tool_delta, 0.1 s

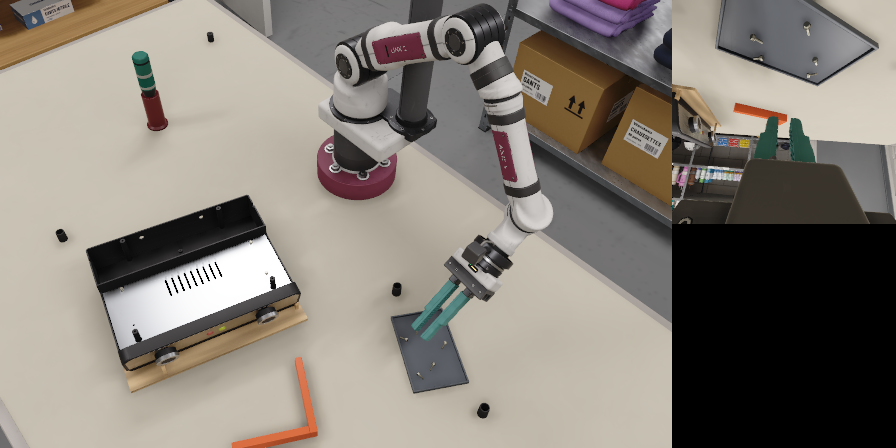R 152 880 533, -62 65 -44, 59 1 -81, 12. Camera 970, 1 76 65, 100 -1 0

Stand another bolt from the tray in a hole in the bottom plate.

R522516511478490484500
